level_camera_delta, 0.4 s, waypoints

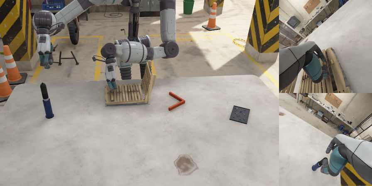R -481 668 1290, 2 100 -4, 3 -4 -100, 14, tips 24 34 133, 26 83 135, 9 54 93. L -167 913 1441, 11 99 -3, -19 5 98, 4, tips 24 -40 133, 27 -73 135, 9 -56 79. Base. Camera 966, 0 54 84, 100 0 0

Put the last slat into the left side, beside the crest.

R500500500500500500501t500500500i500501501m500500500 L501509499500500500496t501496499i501504498m500501501 B500500500
